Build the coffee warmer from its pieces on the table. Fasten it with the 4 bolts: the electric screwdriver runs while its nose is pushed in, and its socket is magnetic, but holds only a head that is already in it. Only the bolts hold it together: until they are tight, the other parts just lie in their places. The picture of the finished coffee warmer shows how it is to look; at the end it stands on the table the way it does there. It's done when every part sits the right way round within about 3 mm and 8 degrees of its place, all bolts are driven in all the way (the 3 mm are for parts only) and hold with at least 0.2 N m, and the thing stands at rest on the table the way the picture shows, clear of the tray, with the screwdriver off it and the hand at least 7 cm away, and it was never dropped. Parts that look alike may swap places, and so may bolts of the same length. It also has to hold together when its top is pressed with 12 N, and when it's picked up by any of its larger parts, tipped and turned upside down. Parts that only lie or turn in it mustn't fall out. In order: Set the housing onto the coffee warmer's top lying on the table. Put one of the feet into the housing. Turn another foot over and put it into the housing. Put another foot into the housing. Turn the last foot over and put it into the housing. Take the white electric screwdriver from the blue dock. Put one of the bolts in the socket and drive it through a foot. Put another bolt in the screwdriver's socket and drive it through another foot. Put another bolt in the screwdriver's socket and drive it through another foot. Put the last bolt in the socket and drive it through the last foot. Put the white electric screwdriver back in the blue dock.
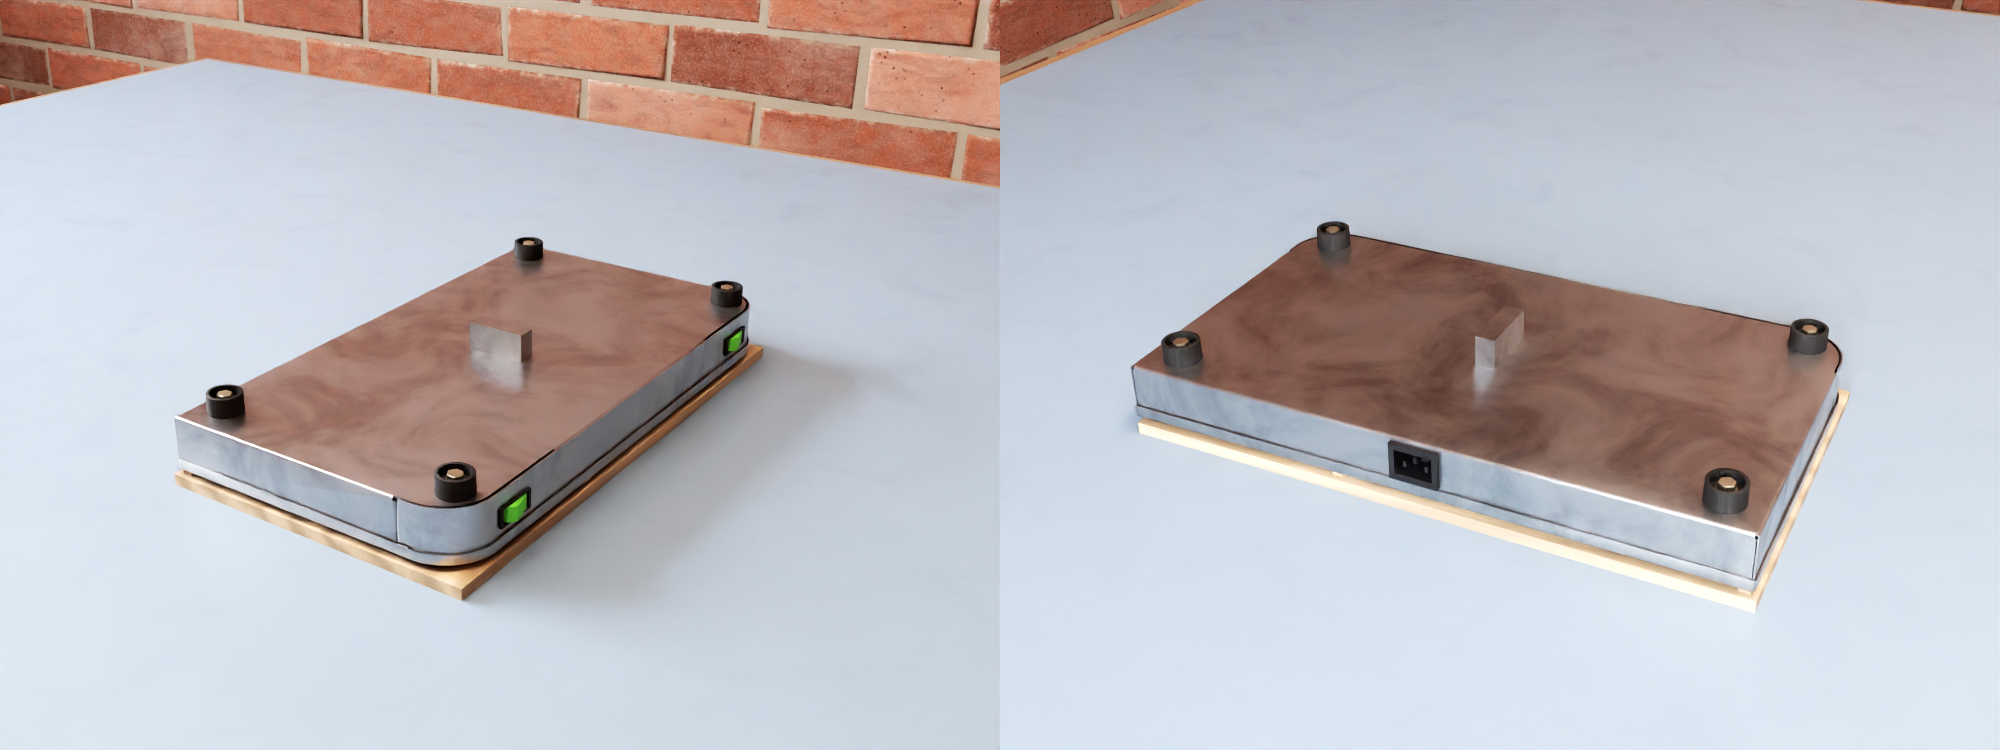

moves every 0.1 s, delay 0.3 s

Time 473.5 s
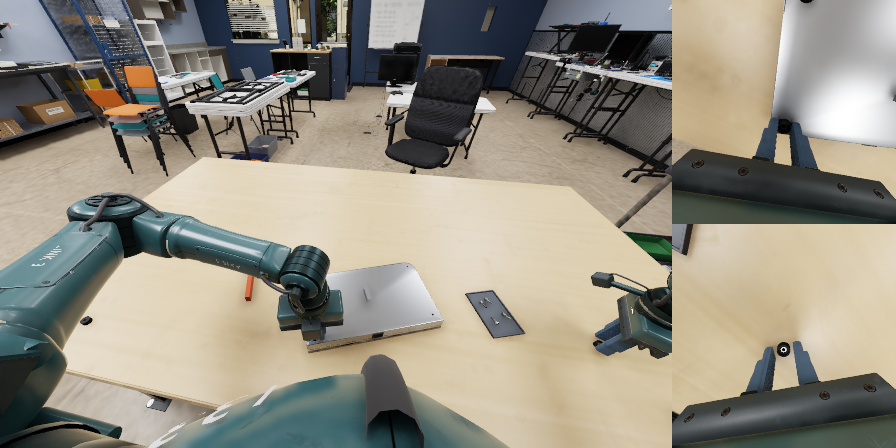C540 R646629298498600498566503575026e634546229 L490619298499600501600501507018e415555312 E510541

hold
R500500500500500500496
hold
R500500500500500500496
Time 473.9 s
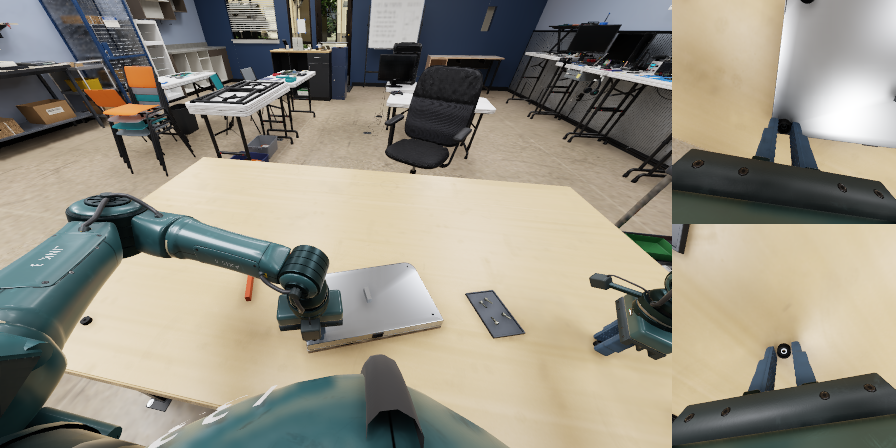C540 R646629298498600498566502575022e634546229 L490619298499600501600501507018e415555312 E510541

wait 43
R500497500 L500500500500500500514
R501492500 L500500500500500500508
R500484501
R497475502500499500500
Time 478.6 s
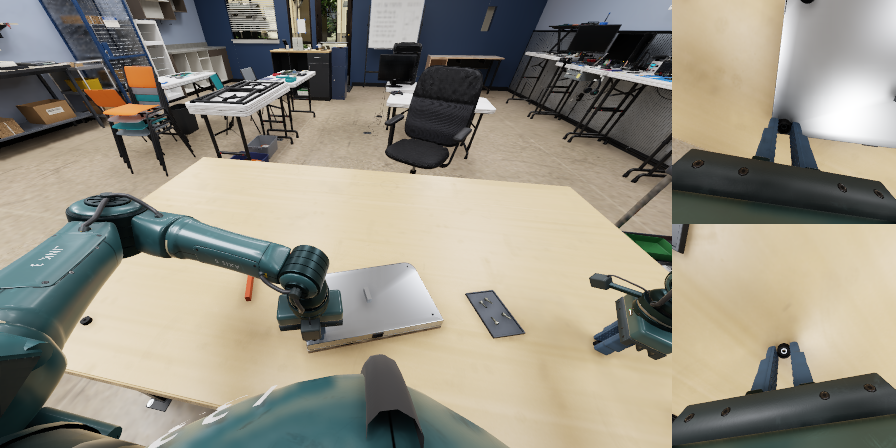C540 R646629298498600498566503575018e634546229 L490619298499600501600501507018e415555312 E510541

R488472506500496500500 L500498500
R471479514500491500500 L501492500
R457489521500488500500 L499485500
R450494526500486500500 L495477501500498501500
